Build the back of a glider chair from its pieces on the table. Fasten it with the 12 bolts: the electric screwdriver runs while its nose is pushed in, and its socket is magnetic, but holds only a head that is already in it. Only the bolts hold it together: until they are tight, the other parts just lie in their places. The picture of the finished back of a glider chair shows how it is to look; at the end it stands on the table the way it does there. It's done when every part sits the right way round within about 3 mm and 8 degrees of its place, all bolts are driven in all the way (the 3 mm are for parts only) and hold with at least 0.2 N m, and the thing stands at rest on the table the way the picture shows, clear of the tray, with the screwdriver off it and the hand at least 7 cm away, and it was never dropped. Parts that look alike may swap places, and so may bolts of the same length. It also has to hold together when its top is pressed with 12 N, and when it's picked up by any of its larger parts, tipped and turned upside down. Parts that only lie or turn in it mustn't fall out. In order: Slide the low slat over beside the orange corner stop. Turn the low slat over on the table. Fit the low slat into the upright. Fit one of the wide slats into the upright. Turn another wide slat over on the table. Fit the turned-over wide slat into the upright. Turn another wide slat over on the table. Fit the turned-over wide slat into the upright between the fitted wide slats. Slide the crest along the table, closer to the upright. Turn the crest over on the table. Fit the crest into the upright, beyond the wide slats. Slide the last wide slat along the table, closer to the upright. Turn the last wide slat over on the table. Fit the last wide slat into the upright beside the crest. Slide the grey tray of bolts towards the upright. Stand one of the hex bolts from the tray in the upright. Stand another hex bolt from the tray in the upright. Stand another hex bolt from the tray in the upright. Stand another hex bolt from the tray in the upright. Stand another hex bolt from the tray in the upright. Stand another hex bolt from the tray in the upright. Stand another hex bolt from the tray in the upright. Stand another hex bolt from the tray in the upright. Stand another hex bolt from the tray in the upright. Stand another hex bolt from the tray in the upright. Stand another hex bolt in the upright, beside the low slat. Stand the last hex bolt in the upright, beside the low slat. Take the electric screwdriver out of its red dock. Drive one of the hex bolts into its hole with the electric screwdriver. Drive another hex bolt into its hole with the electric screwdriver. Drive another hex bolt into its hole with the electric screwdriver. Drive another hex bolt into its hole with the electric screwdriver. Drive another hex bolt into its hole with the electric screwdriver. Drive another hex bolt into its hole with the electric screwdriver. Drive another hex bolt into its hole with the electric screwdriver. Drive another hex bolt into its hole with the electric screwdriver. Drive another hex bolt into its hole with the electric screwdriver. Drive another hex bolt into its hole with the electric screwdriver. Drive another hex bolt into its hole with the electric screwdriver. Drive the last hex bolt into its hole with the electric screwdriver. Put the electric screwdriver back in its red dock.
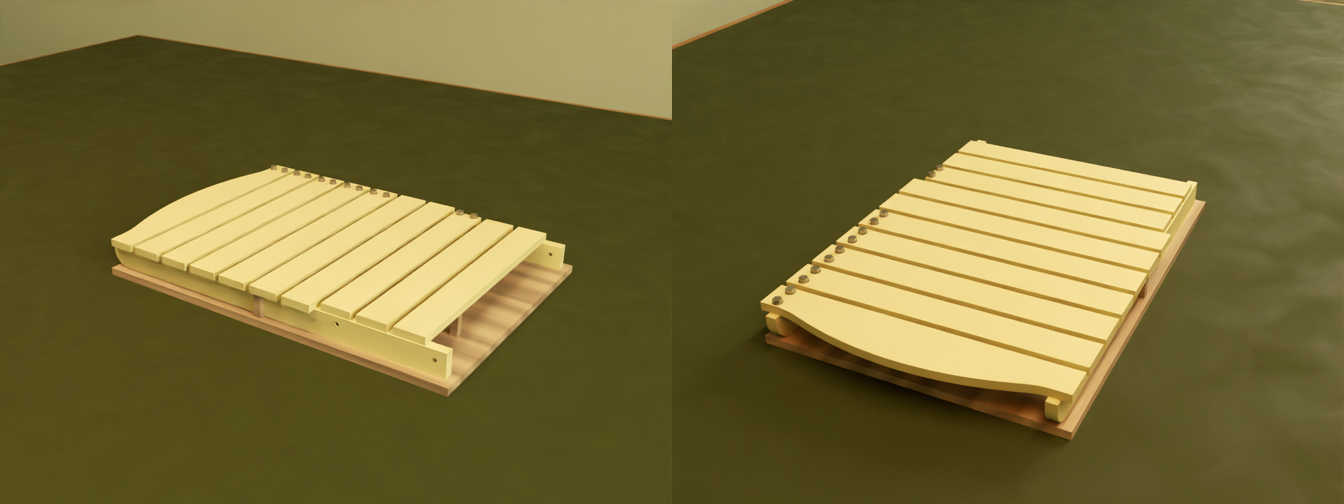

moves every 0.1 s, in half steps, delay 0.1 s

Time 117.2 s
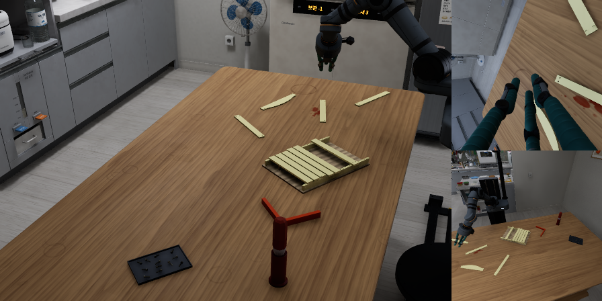C530 R601698777509579561579532447028e630607699

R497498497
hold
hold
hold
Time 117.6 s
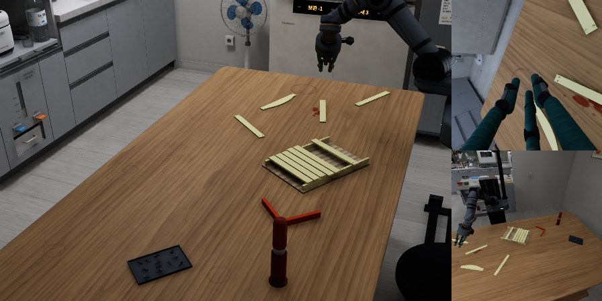C530 R601699777509579561579532448028e630607699

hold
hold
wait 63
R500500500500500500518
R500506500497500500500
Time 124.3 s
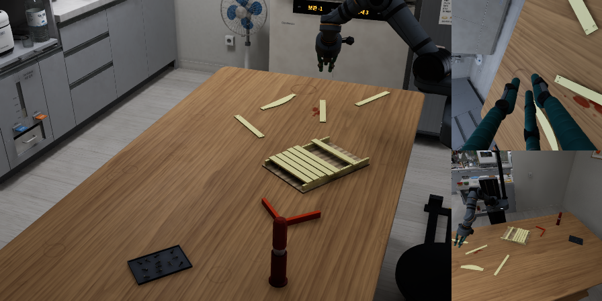C530 R601699777509579561579532447028e630607699

R500512497492500500500
R500522497483500503500
R499534496476500504500
R499542496472500505500
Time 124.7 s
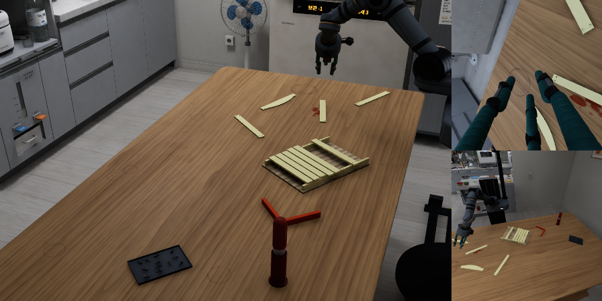C530 R601701776508583555579529445045e631608701

R499546493469498505500
R499546493466498505500
R499546496466500505500
R499546496465500506500
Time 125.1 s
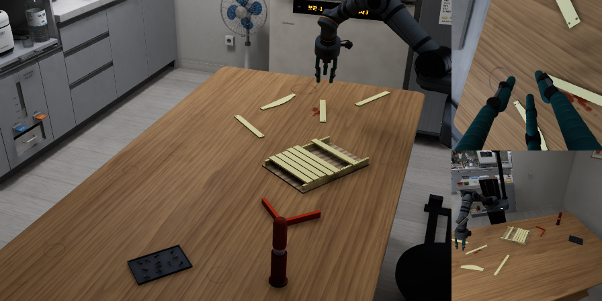C530 R600711775506593536578518441046e632614711

R499546493466500508500
R499540493469500508500
R500534494472498505500
R500528497479498504500
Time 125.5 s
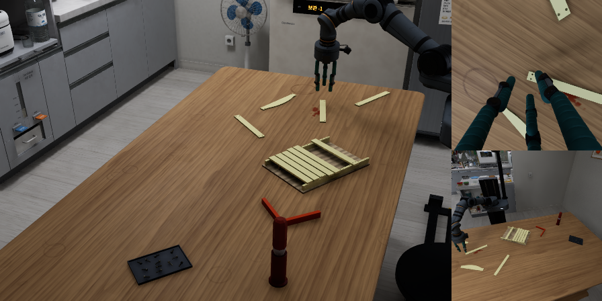C530 R600720774502599512578506437046e634626723

R500520497487500504500
R500510497494500503500
hold
hold
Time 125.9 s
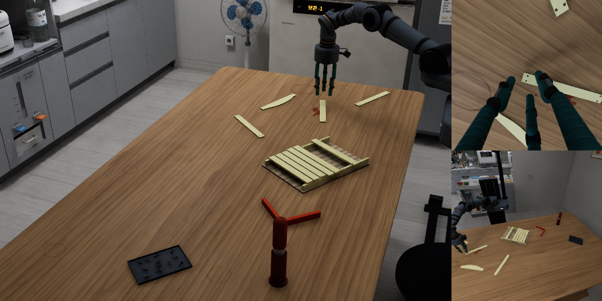C530 R600724773500600500578500438046e635634728

hold
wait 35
R500502500
R500506503
R499512504
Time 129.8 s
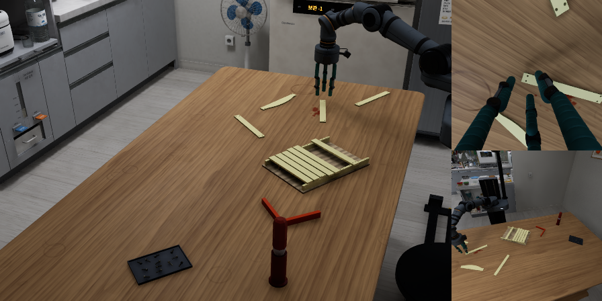C530 R600725773500600501578500438046e635634728

R499518504
R497526503
R497528506500498500500
R499528504
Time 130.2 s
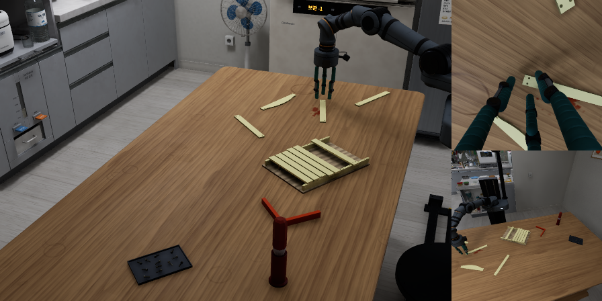C530 R600729774500600500578500438046e635637729

R500522503
R500516503
R500510503
hold
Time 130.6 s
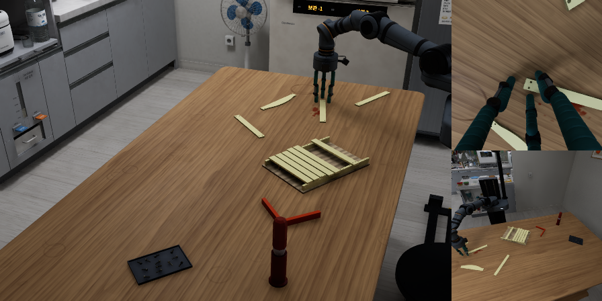C530 R600733775500600500579500438046e634641730

R500502500
R500502500500500500482
hold
hold
hold
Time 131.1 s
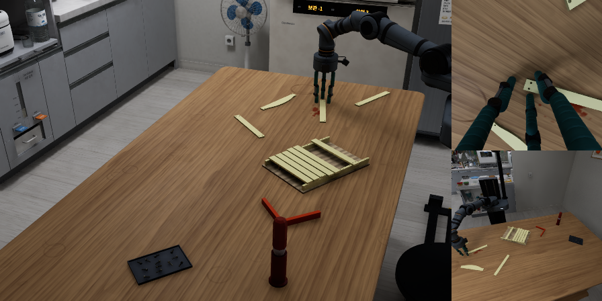C530 R600734775500600500579500438039e634642730

hold
hold
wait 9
R497492500504500499500
R497478500510500499500
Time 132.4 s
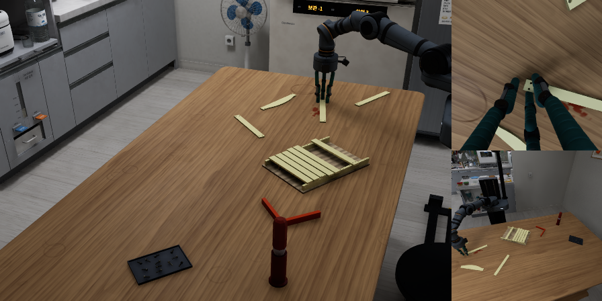C530 R600734775500600500579500438029e634642730

R499458499516500499500
R501442499523500498500
R501434501528500495500
R501430504534500492500
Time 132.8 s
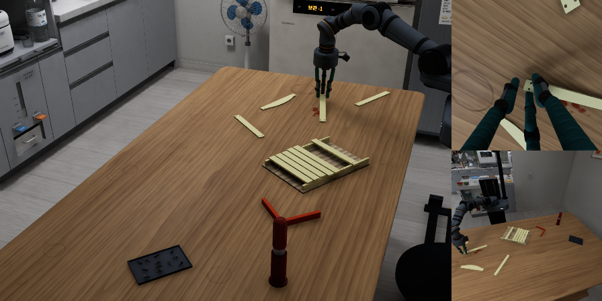C530 R599726775501599512579507439029e633629724

R501430507537500492500
R501434507537500492500
R501438507537500492500
R501442507538500494500
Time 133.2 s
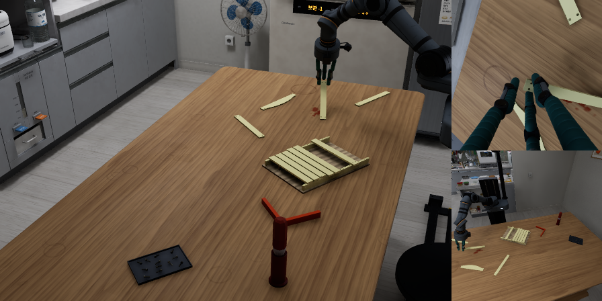C530 R600711776505593537579519442029e632614711

R500444506538502494500
R500446506537502492500
R501450510537502492500
R503452511538502494500
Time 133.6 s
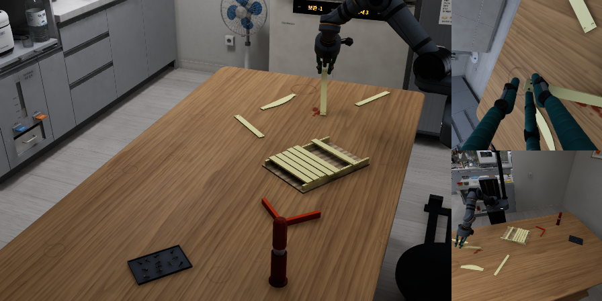C530 R600699777508579561580531449029e630608699

R504454510540500492500
R501456510540500492500
R500462511540502495500
R501468513540502495500
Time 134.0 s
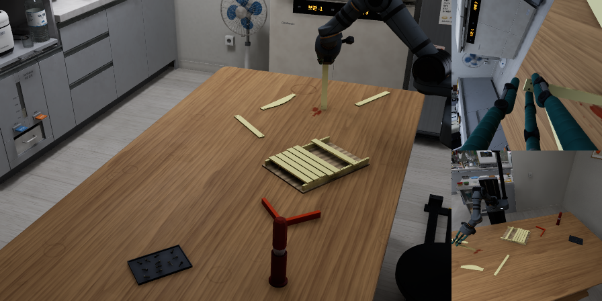C530 R600690779511559580582540459029e626607692

R500472511540500492500
R500476508538500494500
R500484508537500495500
R501492507531502495500
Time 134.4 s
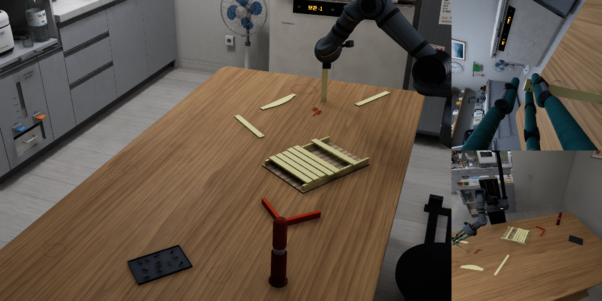C530 R601684781513534593584547471029e620612691

R499504504521502496500
R499510501513500499500
R500512500
R501512499503500500500
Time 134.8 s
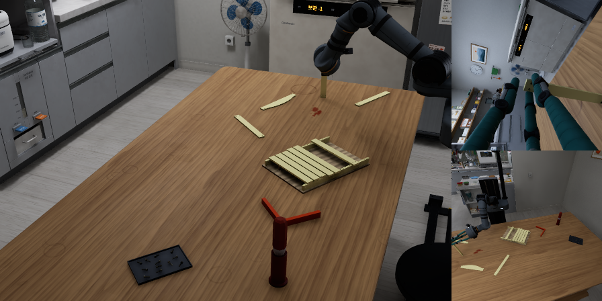C530 R600684782514518597585549479029e615620692

R502508493
R500508486
R496506476
R494506465
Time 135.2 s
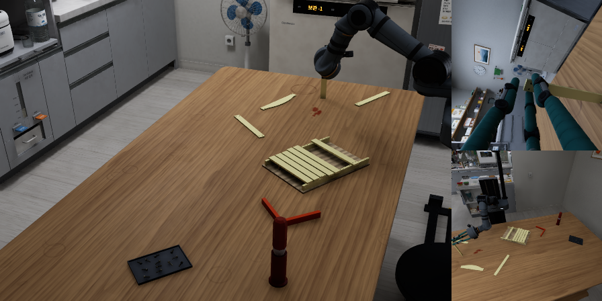C530 R601685780514516598584550480030e614621692

R492506452496500499500
R493506443494500500500
R494510439490502501500
R493512438484502501500
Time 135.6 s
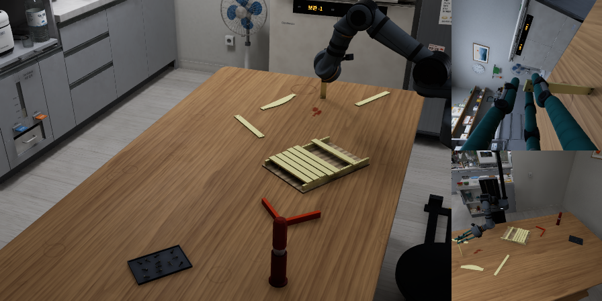C530 R599686771513518597585549479030e612620686

R491516436477500502500
R490520435470500504500
R493526438466502505500
R491534442463500505500
